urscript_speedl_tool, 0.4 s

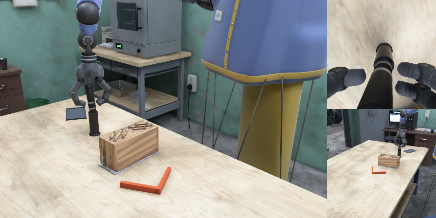R -295 458 1211, -1 100 -8, 91 4 40, 43, tips 0 -34 159, 15 32 161, -15 32 159. Base. Camera 593, 0 37 93, 100 0 0

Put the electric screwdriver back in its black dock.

speedl(in_tool([-0.003, -0.001, -0.020, 0.00, 0.00, 0.00]), a=5)
rq_move(182)
set_thumb([0.000, 0.000, 0.000])
set_index([0.000, 0.000, 0.000])
set_middle([0.000, 0.002, 0.003])
set_base([0.000, 0.000, 0.000])
